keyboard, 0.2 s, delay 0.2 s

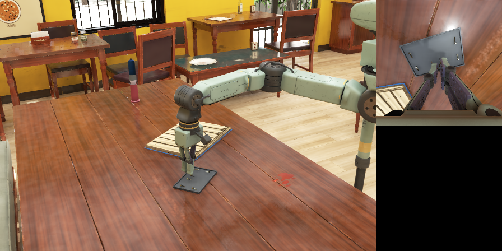R -28 639 1151, -4 100 2, -68 -1 -74, 6. Base. Camera 690, -2 39 92, 100 5 0

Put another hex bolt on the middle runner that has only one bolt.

> d8 w24 e13 x6
